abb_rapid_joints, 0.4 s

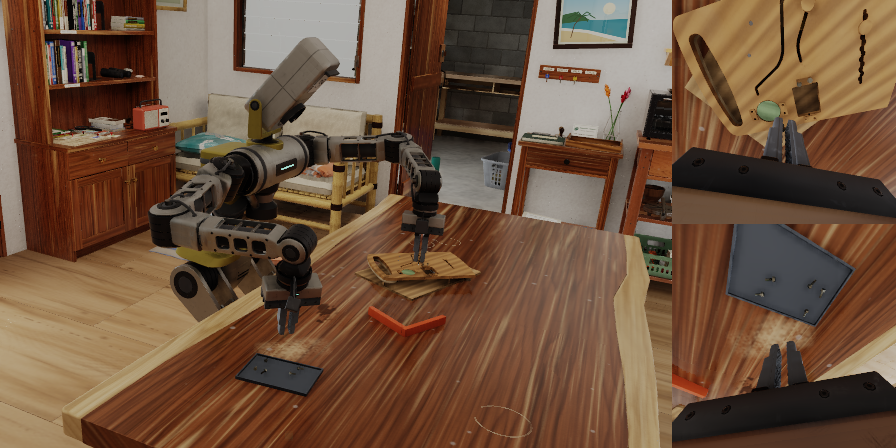R joints 64 79 -61 84 -82 103 54, 372 -468 70, -18 19 -96, -75 -67 0, 10. L joints 98 20 -101 81 -80 80 160, 499 53 77, 2 -7 -100, 98 18 0, 6. Torso joints 286. Base. Camera 888 -1469 669, -37 88 -31, 91 41 6
T_ROB_R: MoveAbsJ [64.4,78.8,-60.9,84.3,-82.4,102.6,54.2], vmax, fine, tool0;
T_ROB_R: g_MoveTo 9.6;
T_ROB_L: MoveAbsJ [97.9,19.8,-100.7,80.5,-80.0,79.8,159.8], vmax, fine, tool0;
T_ROB_L: g_MoveTo 6.2;
Set_torso [285.6];
Set_base [0.0,0.0,0.0];

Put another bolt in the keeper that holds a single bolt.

T_ROB_R: MoveAbsJ [59.3,84.3,-61.7,71.9,-75.9,97.7,56.8], vmax, fine, tool0;
T_ROB_R: g_MoveTo 9.8;
T_ROB_L: g_MoveTo 0.5;
Set_base [-0.1,0.0,0.0];
